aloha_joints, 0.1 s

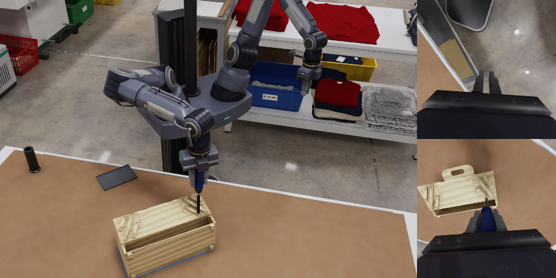R joints 38 50 62 72 -63 89 34, 557 -319 301, 0 -1 -100, 24 97 -1, 30. L joints -8 3 -23 116 -21 58 11, 345 330 312, 0 -1 -100, -26 97 -1, 11. Torso joints 593. Base. Camera 1339 -798 1186, -66 43 -62, 54 84 2
[-0.138, 0.055, -0.398, 2.027, -0.370, 1.006, 0.196, 0.10, 0.670, 0.877, 1.079, 1.248, -1.093, 1.551, 0.600, 0.27, 0.593, 0.000, 0.000, 0.000]

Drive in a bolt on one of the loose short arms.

[-0.138, 0.055, -0.398, 2.026, -0.370, 1.006, 0.196, 0.10, 0.672, 0.883, 1.080, 1.241, -1.086, 1.552, 0.593, 0.00, 0.593, 0.000, 0.000, 0.000]
